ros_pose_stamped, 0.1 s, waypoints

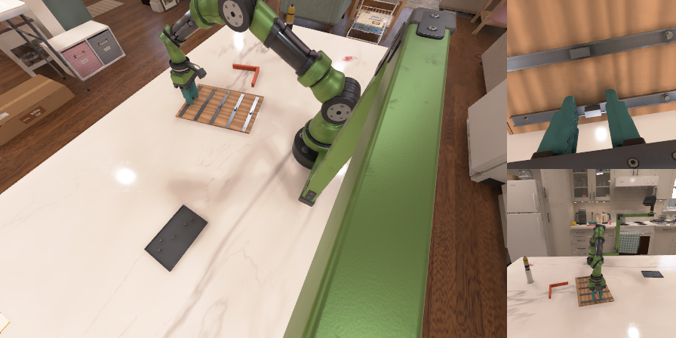R 541 9 25, 0 0 -100, -21 98 0, 34. Camera 12 442 530, 24 -44 -87, -88 -48 0
pose: {position: {x: 0.5410, y: 0.0087, z: 0.0247}, orientation: {x: -0.106, y: 0.994, z: 0.000, w: 0.001}}
gripper: {position: 0.0338}

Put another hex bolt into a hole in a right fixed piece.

pose: {position: {x: 0.5366, y: 0.0150, z: 0.0415}, orientation: {x: -0.105, y: 0.994, z: 0.000, w: 0.000}}
gripper: {position: 0.0258}
